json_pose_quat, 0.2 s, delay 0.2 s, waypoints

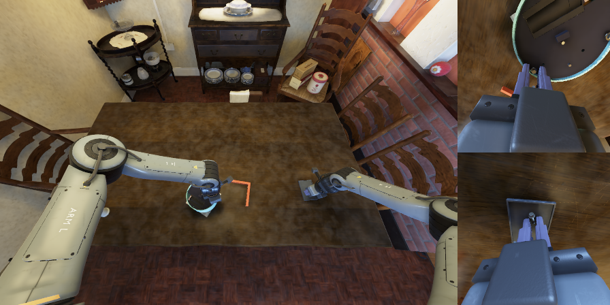R 433 -449 16, 6 2 -100, -34 94 0, 12. L 389 70 103, 0 0 -100, 94 35 0, 18. Base. Head 0 62. Camera 224 0 880, 47 0 -88, 0 -100 0
{"right": {"position": [0.433, -0.449, 0.016], "rotation": [0.033, -0.173, 0.984, 0.006], "gripper": 0.012}, "left": {"position": [0.389, 0.070, 0.103], "rotation": [0.001, -0.569, -0.822, -0.001], "gripper": 0.018}, "base": [0.000, 0.000, 0.000], "head": [0.000, 1.081]}

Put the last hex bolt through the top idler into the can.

{"right": {"position": [0.433, -0.450, 0.015], "rotation": [0.030, -0.169, 0.985, 0.006], "gripper": 0.000}}
